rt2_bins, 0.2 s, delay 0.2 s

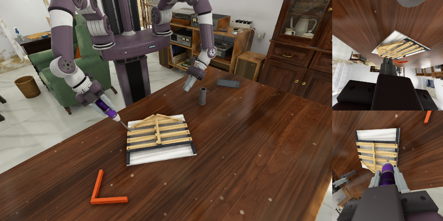R 518 -303 980, 17 41 -90, -10 -90 -43, 35. L 458 119 911, 13 -70 -71, 99 10 8, 2. Base. Camera 1147 -329 1423, -71 33 -63, 46 89 -5

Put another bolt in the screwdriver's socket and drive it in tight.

0 127 163 136 135 125 134 255 128 128 128 128 128 128 255 128 128 128
